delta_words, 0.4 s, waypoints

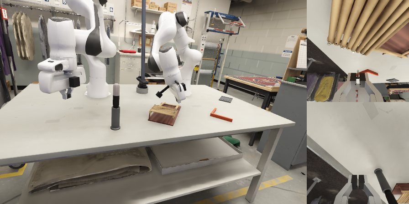R -328 235 642, 0 100 1, 28 -1 96, 3. L 165 281 860, 37 93 7, -18 0 98, 6. Camera 406, 3 33 94, 100 -10 0

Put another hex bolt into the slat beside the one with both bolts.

R right 0 tipaway 0 open 4 L left 134 down 2 away 26 tipnear 1 cw 26 tipright 13 close 2
